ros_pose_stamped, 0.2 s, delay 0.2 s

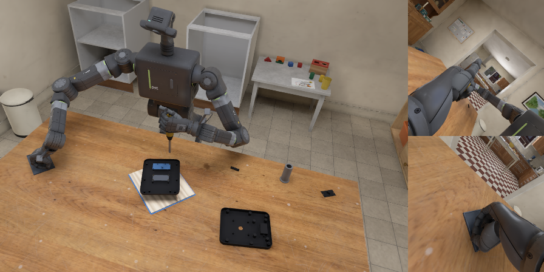R 526 -440 3, 0 0 -100, 9 -100 0, 0, tips 18 38 107, 20 52 108, 6 43 71, -10 40 63, -21 39 57. L 317 89 347, -50 -86 11, -86 48 -19, 0, tips 66 -95 80, 21 -37 71, 5 -34 68, -11 -36 71, -29 -44 73. Base. Camera 1317 509 1126, -75 -17 -65, -28 96 7
right_pose: {position: {x: 0.5263, y: -0.4401, z: 0.0027}, orientation: {x: -0.999, y: -0.044, z: 0.000, w: 0.001}}
right_gripper: {position: 0.0000}
right_thumb: {thumb_x: 0.0177, thumb_y: 0.0384, thumb_z: 0.1067}
right_index: {index_x: 0.0197, index_y: 0.0517, index_z: 0.1081}
right_middle: {middle_x: 0.0063, middle_y: 0.0434, middle_z: 0.0714}
right_ring: {ring_x: -0.0100, ring_y: 0.0401, ring_z: 0.0632}
right_little: {little_x: -0.0208, little_y: 0.0392, little_z: 0.0572}
left_pose: {position: {x: 0.3172, y: 0.0887, z: 0.3466}, orientation: {x: 0.274, y: -0.608, z: 0.431, w: 0.609}}
left_gripper: {position: 0.0000}
left_thumb: {thumb_x: 0.0661, thumb_y: -0.0948, thumb_z: 0.0795}
left_index: {index_x: 0.0215, index_y: -0.0373, index_z: 0.0710}
left_middle: {middle_x: 0.0050, middle_y: -0.0339, middle_z: 0.0684}
left_ring: {ring_x: -0.0114, ring_y: -0.0364, ring_z: 0.0714}
left_little: {little_x: -0.0287, little_y: -0.0436, little_z: 0.0728}
base: {forward: 0.0000, left: 0.0000, turn_left: 0.000}

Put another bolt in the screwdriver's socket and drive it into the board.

right_pose: {position: {x: 0.5260, y: -0.4402, z: 0.0064}, orientation: {x: -0.999, y: -0.044, z: 0.000, w: 0.001}}
right_thumb: {thumb_x: 0.0182, thumb_y: 0.0444, thumb_z: 0.1027}
right_index: {index_x: 0.0203, index_y: 0.0463, index_z: 0.1051}
right_middle: {middle_x: 0.0063, middle_y: 0.0434, middle_z: 0.0662}
right_ring: {ring_x: -0.0100, ring_y: 0.0401, ring_z: 0.0584}
right_little: {little_x: -0.0208, little_y: 0.0402, little_z: 0.0539}
left_pose: {position: {x: 0.3170, y: 0.0886, z: 0.3470}, orientation: {x: 0.275, y: -0.610, z: 0.429, w: 0.607}}
left_thumb: {thumb_x: 0.0648, thumb_y: -0.0957, thumb_z: 0.0800}
left_index: {index_x: 0.0216, index_y: -0.0379, index_z: 0.0676}
left_middle: {middle_x: 0.0049, middle_y: -0.0351, middle_z: 0.0636}
left_ring: {ring_x: -0.0114, ring_y: -0.0368, ring_z: 0.0668}
left_little: {little_x: -0.0288, little_y: -0.0437, little_z: 0.0714}
base: {forward: 0.0001, left: 0.0002, turn_left: 0.000}
